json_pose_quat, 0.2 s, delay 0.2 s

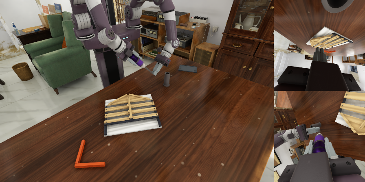R 460 3 1034, 3 66 -75, 12 -74 -66, 35. L 458 127 907, 13 -69 -71, 99 10 8, 2. Base. Camera 1147 -329 1423, -71 33 -63, 46 89 -5
{"right": {"position": [0.460, 0.003, 1.034], "rotation": [0.354, -0.933, -0.052, -0.038], "gripper": 0.035}, "left": {"position": [0.458, 0.127, 0.907], "rotation": [0.307, 0.630, 0.676, -0.227], "gripper": 0.002}, "base": [0.000, 0.000, 0.000]}

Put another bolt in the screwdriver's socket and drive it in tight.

{"right": {"position": [0.458, 0.007, 1.035], "rotation": [0.356, -0.932, -0.052, -0.036], "gripper": 0.000}, "left": {"position": [0.459, 0.126, 0.909], "rotation": [0.310, 0.629, 0.675, -0.229], "gripper": 0.000}}
